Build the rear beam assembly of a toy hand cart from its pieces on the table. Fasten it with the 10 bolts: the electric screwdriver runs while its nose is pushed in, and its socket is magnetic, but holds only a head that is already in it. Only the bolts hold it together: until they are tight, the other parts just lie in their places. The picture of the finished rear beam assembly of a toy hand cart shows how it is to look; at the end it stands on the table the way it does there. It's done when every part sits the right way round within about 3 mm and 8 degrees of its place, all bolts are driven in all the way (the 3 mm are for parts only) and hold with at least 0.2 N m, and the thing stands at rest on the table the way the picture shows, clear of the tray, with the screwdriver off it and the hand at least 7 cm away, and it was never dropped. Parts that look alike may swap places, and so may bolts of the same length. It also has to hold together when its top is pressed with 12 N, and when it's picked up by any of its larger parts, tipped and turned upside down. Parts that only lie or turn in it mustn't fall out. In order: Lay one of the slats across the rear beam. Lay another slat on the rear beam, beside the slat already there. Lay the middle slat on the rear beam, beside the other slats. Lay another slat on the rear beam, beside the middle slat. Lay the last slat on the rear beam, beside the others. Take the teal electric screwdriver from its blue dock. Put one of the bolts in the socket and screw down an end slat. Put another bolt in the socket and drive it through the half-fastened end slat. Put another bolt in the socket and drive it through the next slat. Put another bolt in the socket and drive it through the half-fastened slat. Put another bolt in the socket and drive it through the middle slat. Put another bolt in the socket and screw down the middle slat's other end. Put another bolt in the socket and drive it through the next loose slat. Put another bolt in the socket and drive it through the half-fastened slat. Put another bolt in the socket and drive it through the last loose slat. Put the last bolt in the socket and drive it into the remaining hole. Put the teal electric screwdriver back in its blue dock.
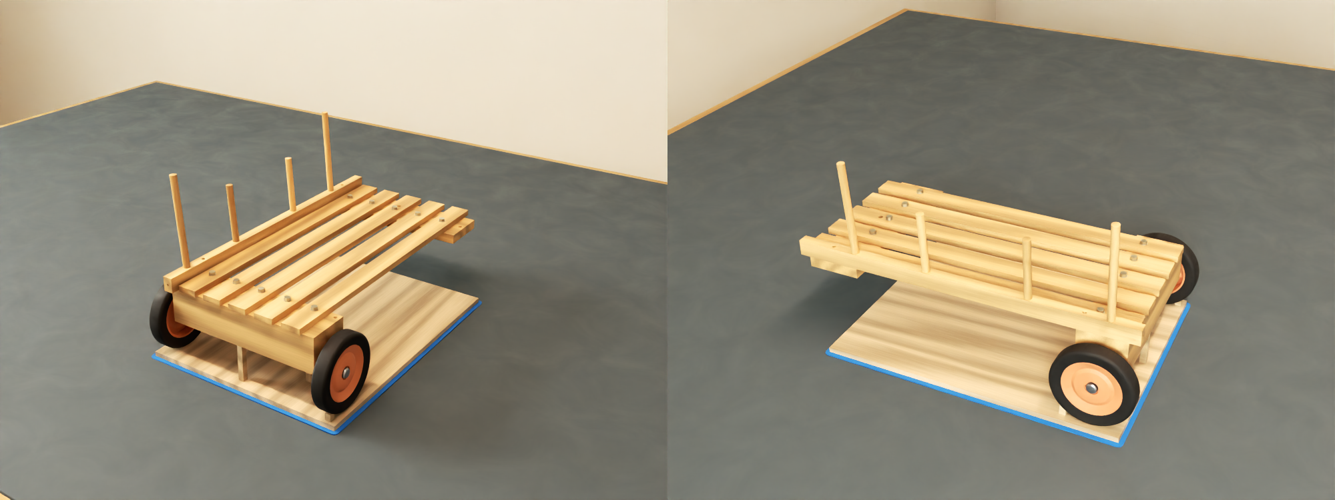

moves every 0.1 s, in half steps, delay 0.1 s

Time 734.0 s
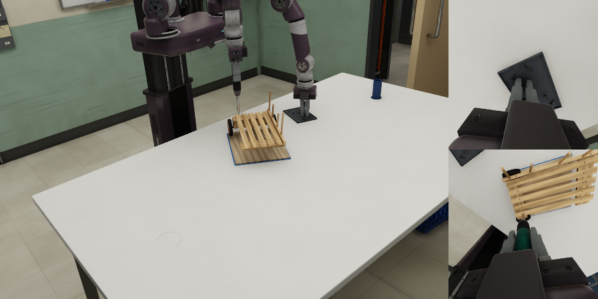C528 R502635649500600500503500400031e493509650 L575695685500600500405500531010e555572697

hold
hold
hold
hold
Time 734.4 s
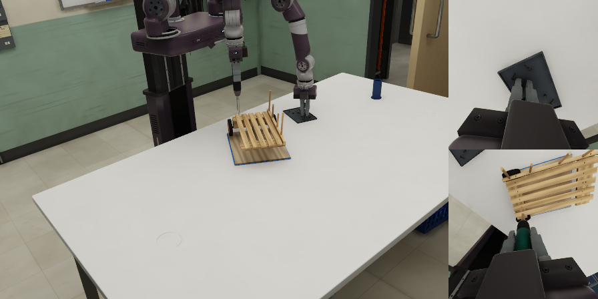C528 R503635649500600500503500400031e493509650 L576695685500600500405500531010e555572697

L498498500
L498496500
L498494500
L498490500
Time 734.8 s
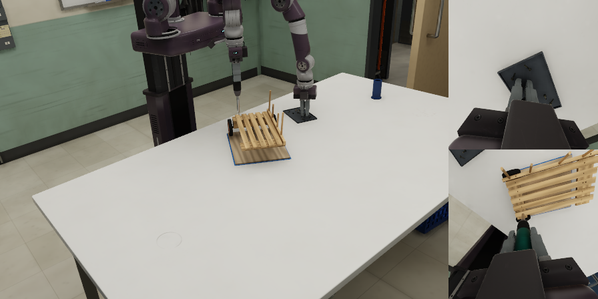C528 R503635649500600500503500400031e493509650 L576695685500600500405500531010e555571697

L498486500
L498486500
L498488500
hold
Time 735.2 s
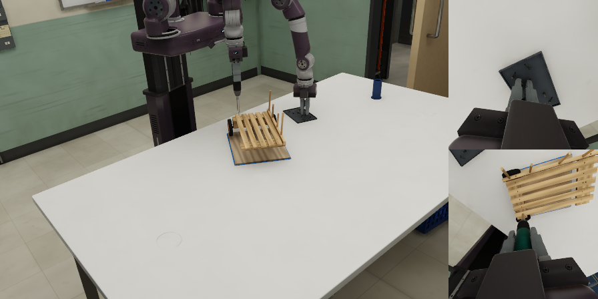C528 R503635649500600500503500400031e493509650 L576693685500600500405500531010e555569696

hold
hold
hold
hold
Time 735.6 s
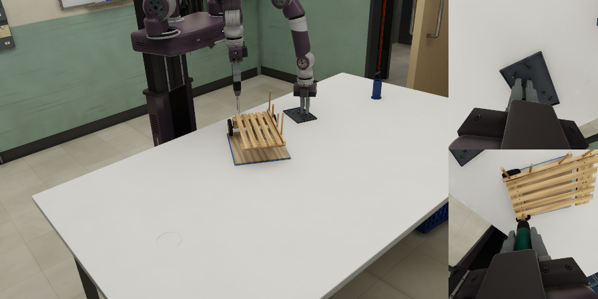C528 R503635649500600500503500400031e493509650 L576692685500600500405500531010e555569696

hold
hold
hold
hold
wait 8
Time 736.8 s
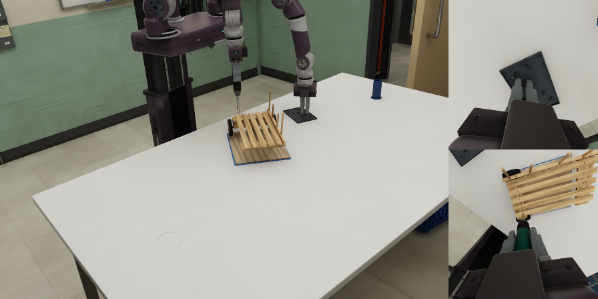C528 R503635649500600500503500400031e493509650 L576692685500600500405500531010e555569696

hold
hold
hold
hold
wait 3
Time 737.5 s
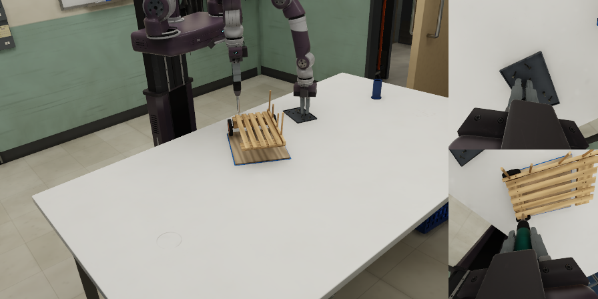C528 R503635649500600500503500400031e493509650 L576692685500600500405500531010e555569696

hold
hold
hold
hold
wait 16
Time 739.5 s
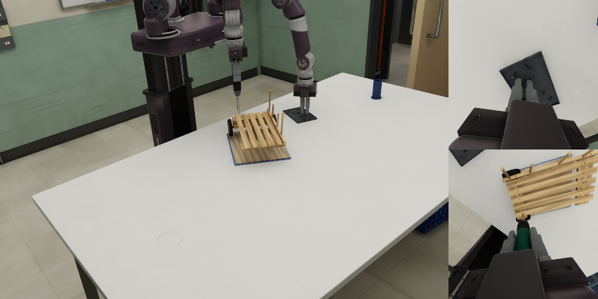C528 R503635649500600500503500400031e493509650 L576692685500600500405500531010e555569696

hold
hold
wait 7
L498502501
L498504501
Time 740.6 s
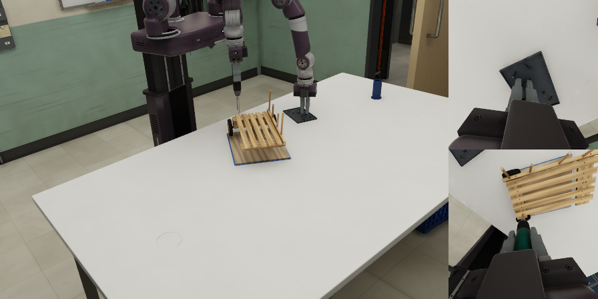C528 R503635649500600500503500400031e493509650 L576692685500600500405500531010e555569696

L498506500
L500506500
L498508500
L498508501
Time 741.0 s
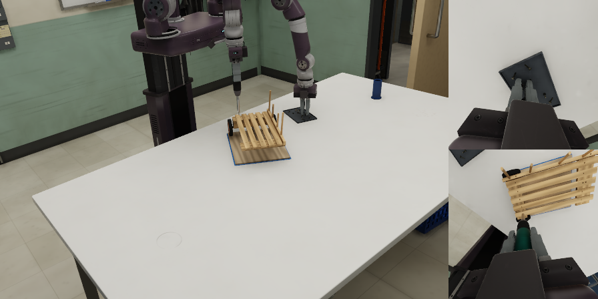C528 R503635649500600500503500400031e493509650 L576694685500600500405500531010e555570696

L498508501
L498506501
L498498501
hold
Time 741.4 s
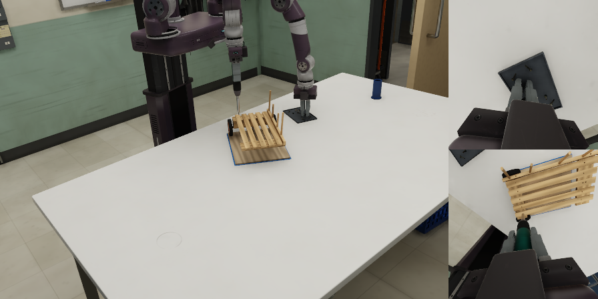C528 R502635649500600500503500400031e493509650 L576695685500600500405500531010e555572697

L498498500
hold
hold
hold
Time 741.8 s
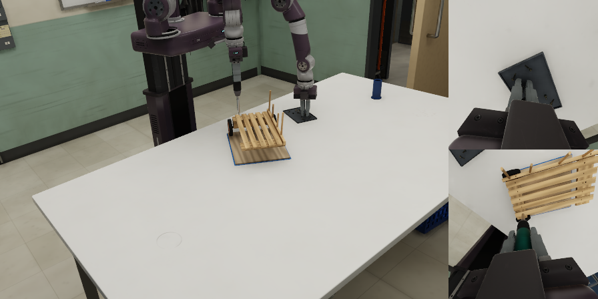C528 R503635649500600500503500400031e493509650 L576695685500600500405500531010e555572697

hold
hold
L498496501
L498494501
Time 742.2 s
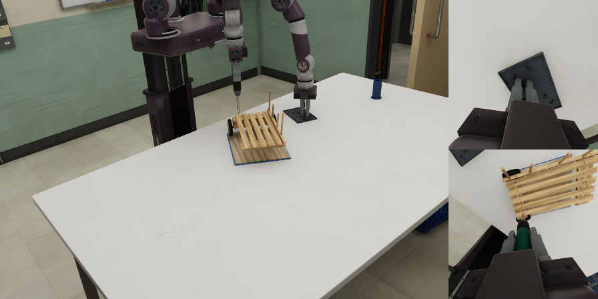C528 R503635649500600500503500400031e493509650 L576695685500600500405500531010e555572697

L498490500
L498488500
L498488500
L498490501
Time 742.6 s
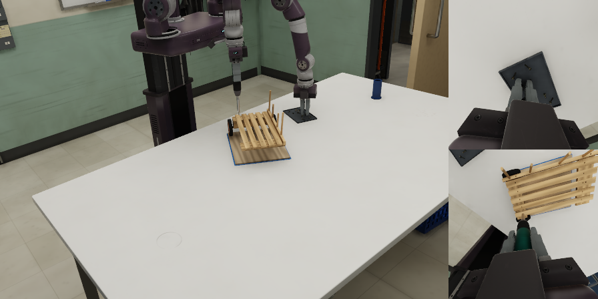C528 R503635649500600500503500400031e493509650 L576693685500600500405501531010e555570696

L498492501
hold
hold
hold
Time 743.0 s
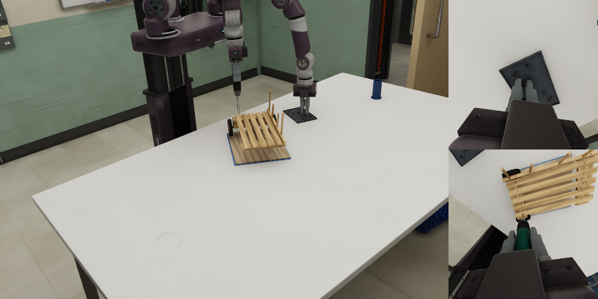C528 R503635649500600500503500400031e493509650 L576692685500600500405500531010e555569697

hold
hold
hold
hold
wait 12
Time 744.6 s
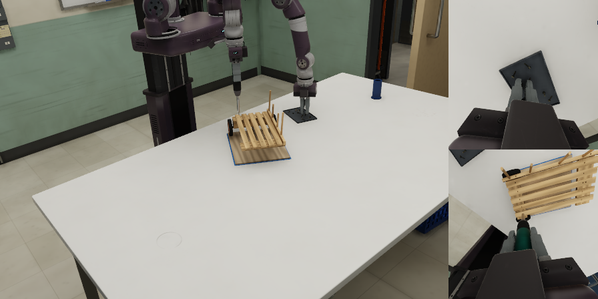C528 R503635649500600500503500400031e493509650 L576692685500600500405500531010e555569697

hold
hold
hold
hold
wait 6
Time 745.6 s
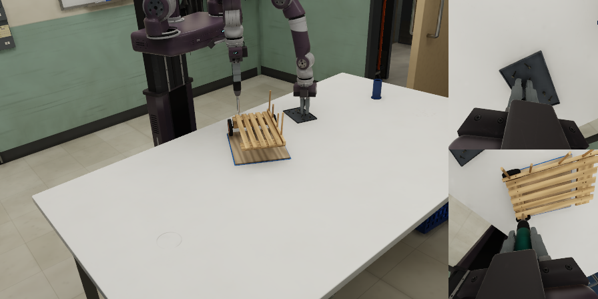C528 R503635649500600500503500400031e493509650 L576692685500600500405500531010e555569697

hold
hold
hold
hold
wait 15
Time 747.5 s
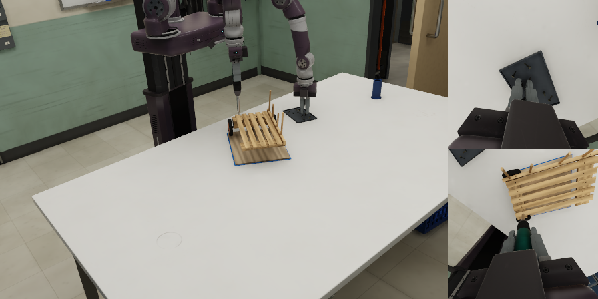C528 R503635649500600500503500400031e493509650 L576692685500600500405500531010e555569697

hold
hold
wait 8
L498500500
L498504500
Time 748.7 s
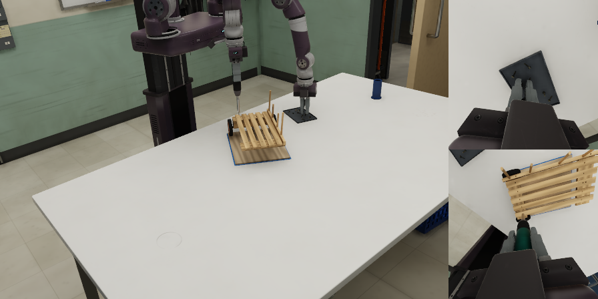C528 R503635649500600500503500400031e493509650 L576692685500600500405500531010e555569697

L498506500
L498506501
L498506501
L498506501
